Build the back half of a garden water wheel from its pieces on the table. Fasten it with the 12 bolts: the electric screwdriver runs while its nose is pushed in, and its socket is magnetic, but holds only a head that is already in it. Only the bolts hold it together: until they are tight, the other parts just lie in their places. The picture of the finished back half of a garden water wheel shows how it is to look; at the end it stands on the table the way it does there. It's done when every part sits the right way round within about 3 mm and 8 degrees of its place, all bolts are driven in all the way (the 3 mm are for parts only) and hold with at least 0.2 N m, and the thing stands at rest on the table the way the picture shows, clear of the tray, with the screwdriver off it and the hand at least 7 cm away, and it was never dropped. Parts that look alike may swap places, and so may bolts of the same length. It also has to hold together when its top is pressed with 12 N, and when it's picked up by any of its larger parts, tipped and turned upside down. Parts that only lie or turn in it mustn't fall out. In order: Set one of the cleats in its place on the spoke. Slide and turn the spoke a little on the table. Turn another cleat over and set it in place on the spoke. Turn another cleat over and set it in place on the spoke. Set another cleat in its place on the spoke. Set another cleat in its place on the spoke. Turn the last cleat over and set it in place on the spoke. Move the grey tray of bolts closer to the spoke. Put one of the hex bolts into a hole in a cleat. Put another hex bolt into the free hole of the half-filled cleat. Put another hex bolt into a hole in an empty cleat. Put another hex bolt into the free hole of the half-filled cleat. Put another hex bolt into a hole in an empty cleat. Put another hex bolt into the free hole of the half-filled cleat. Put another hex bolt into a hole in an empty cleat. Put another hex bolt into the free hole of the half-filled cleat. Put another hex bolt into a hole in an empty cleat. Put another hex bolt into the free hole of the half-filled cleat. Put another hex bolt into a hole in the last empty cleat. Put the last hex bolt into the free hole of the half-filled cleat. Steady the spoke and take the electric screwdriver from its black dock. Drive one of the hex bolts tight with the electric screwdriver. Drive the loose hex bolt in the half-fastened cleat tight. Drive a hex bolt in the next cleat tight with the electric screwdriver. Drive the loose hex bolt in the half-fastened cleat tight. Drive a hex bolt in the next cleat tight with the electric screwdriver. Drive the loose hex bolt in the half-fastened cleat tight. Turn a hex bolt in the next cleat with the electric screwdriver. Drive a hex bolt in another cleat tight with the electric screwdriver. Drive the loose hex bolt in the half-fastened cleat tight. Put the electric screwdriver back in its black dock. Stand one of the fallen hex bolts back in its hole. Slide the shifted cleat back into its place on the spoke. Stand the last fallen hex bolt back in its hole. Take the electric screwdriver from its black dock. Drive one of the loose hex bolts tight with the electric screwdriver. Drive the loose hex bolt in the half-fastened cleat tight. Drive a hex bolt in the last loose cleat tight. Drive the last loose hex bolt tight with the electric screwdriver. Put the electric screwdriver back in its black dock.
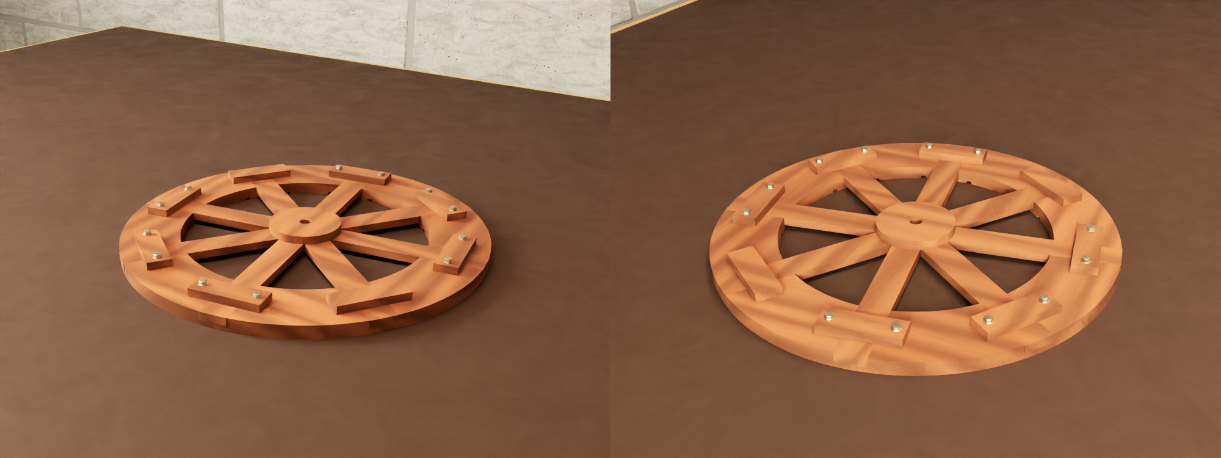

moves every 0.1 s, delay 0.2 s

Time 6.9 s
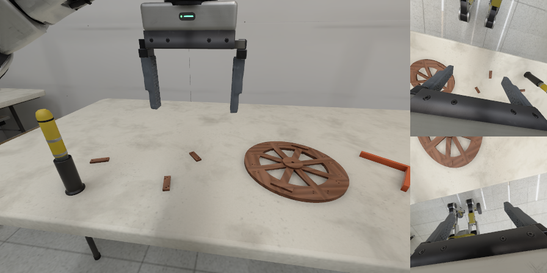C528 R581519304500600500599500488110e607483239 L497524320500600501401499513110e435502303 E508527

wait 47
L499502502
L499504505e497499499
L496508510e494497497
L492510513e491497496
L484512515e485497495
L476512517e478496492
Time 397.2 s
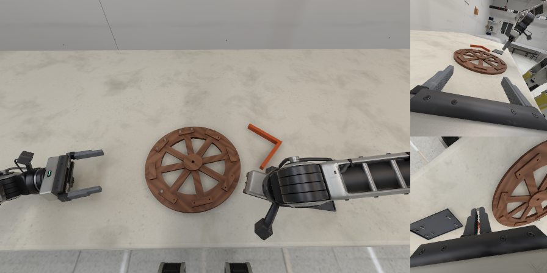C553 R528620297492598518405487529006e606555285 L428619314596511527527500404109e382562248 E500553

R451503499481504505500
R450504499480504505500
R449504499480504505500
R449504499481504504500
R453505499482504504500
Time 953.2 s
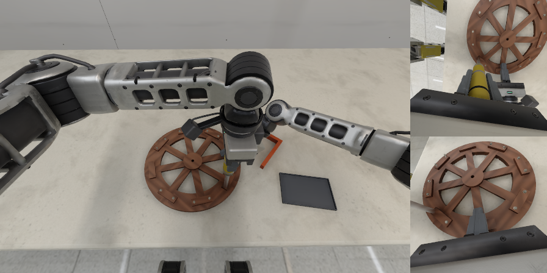C553 R512631327434574485477499597000e591568282 L513594300500600500497500600029e441547305 E500553

hold
hold
hold
hold
hold
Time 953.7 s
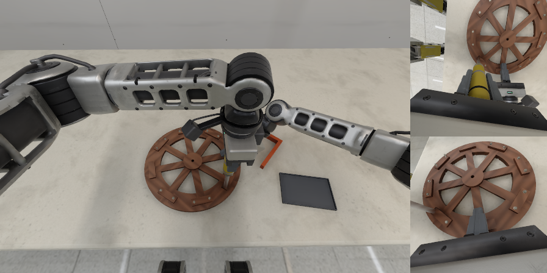C553 R512631327434574485477499597000e591568282 L513594300500600501497499600029e441547305 E500553

hold
L499506501
hold
hold
L500506501
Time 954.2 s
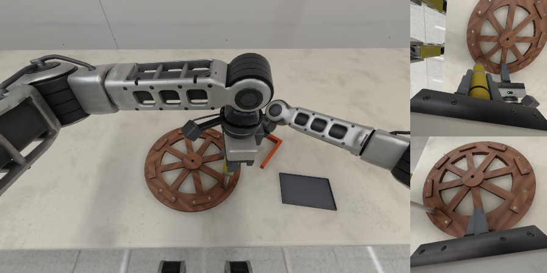C553 R512631327434574485477499597000e591568282 L513594300501600500497500600029e441548305 E500553

hold
hold
L499506500
hold
L500506501
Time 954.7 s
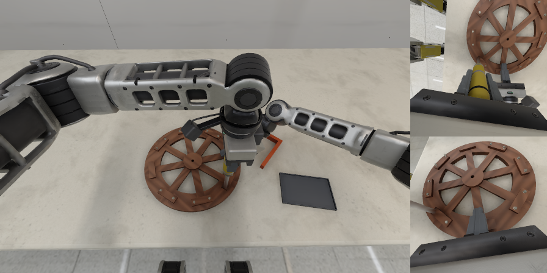C553 R512631327434573485477499597000e591568282 L513595300501600501497500600029e441548305 E500553

hold
hold
hold
L499506501
hold
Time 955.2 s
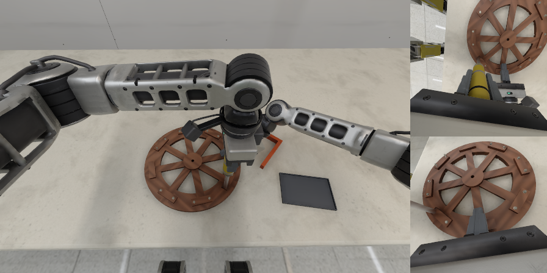C553 R512631327434574485477499597000e591568282 L513595300501600500497500600029e441548305 E500553

hold
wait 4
L500505501
L500504501
L500501501
L500499501
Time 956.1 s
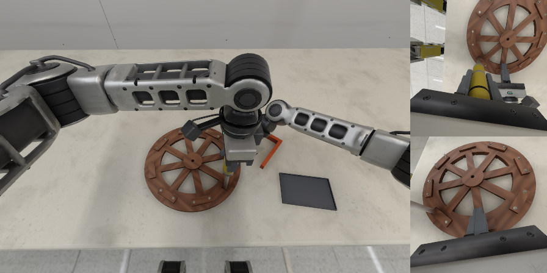C553 R512631327434573485477499597000e591568282 L513595300501600500497500600029e441548305 E500553

L500498501
L500497501
L501495501
L500491501
L498489501
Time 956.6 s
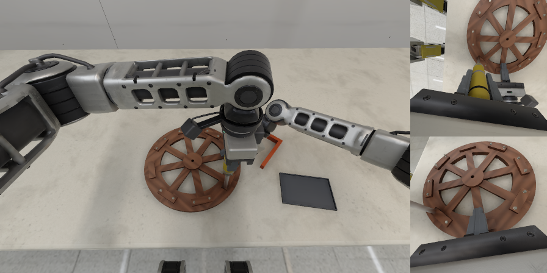C553 R512631327434573485477499597000e591567282 L513593300500600500497500600029e441547305 E500553

L494488500
L488487498e489490501
L482486496e483483502
L476489495e476483501
L472492494
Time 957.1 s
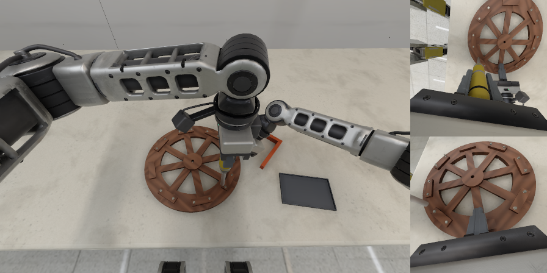C553 R512631327434573485477499597000e591568282 L506586299501600501497499600029e436542305 E500553

L469495492
L467499491
L467501492
L468502493
L470503494
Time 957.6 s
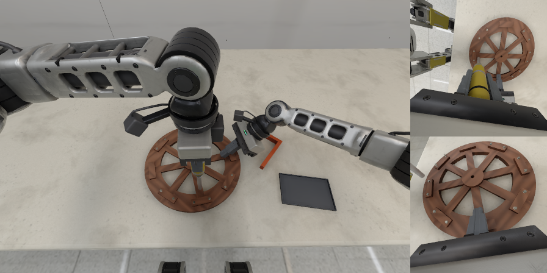C553 R512632327434573485477499597000e591568282 L491585294501600501497499600029e419541302 E500553

L472504495
L477504496
L484504496
L490503498
L495501500
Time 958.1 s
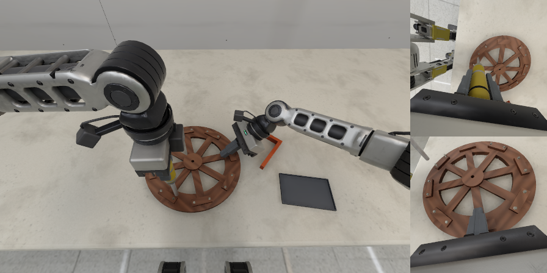C553 R512632327434573485477499597000e591568282 L477587291501600500497500600029e405542296 E500553

L498500501
hold
hold
hold
hold
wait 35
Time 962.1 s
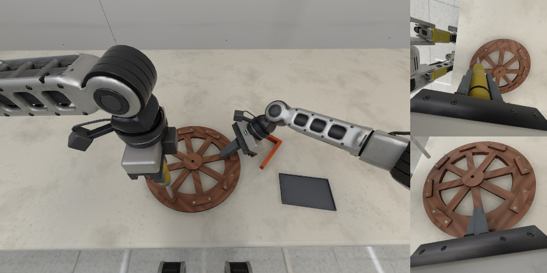C553 R512632327434573485477499597000e591568282 L476587291501600500497500600029e404542295 E500553

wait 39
L500501501
L500503501
L499504501
L499505501
L500505501
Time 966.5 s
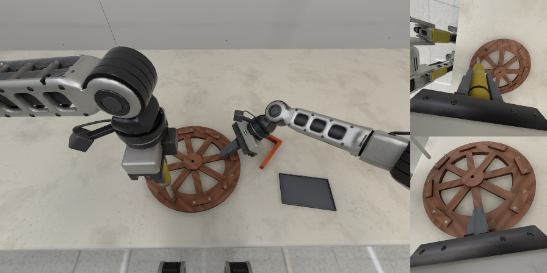C553 R512632327434573485477499597000e591568282 L476588291500600500497500600029e404542295 E500553

L501506501
L501506501
L500505501
L500504501
L500504501
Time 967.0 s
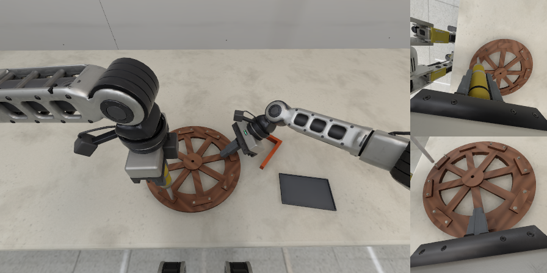C553 R512632327434573485477499597000e591568282 L476592291501600500497500600029e404544294 E500553

L500505501
L500505501
L499507501
L499508501
L500508501
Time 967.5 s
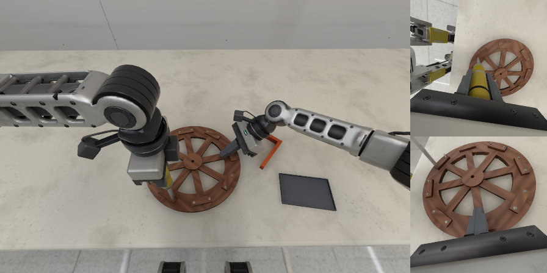C553 R512632327434573485477499597000e591568282 L476594291501600501497499600029e403545294 E500553

L500507501
L500508501
hold
hold
L500509501
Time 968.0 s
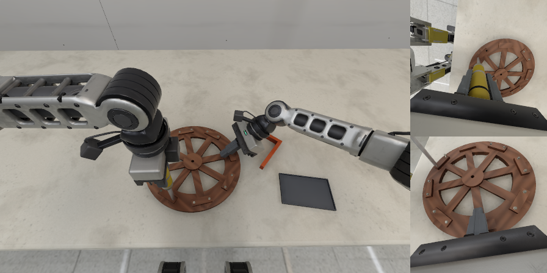C553 R512632327434574485477499597000e591568282 L476594291500600500498500600029e404546294 E500553

hold
hold
hold
hold
L499509501
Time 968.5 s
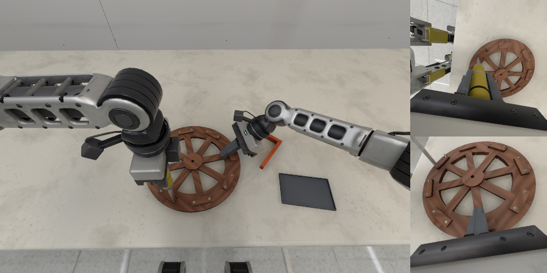C553 R512632327434573485477499597000e591568282 L476594291500600500498500600029e404546294 E500553

hold
hold
hold
L499509500
hold
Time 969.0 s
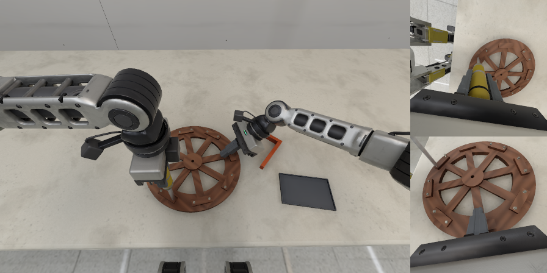C553 R512632327434573485477499597000e591568282 L476595292500600500498500600029e404546294 E500553

hold
L500508501
hold
hold
hold
